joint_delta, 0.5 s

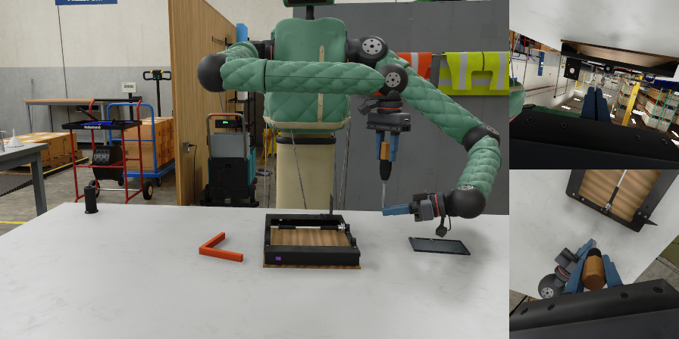R joints 83 9 -91 93 -98 88 -48, 707 210 267, 1 0 -100, -74 -67 -1, 31. L joints 34 47 -51 86 134 -75 84, 710 222 108, -26 -94 -24, 96 -27 0, 2. Torso joints 782. Camera 1870 -38 475, -97 -10 -21, -10 99 0

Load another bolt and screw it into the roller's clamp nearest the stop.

R510500487499511486242490 L499499500499501499498498 T501
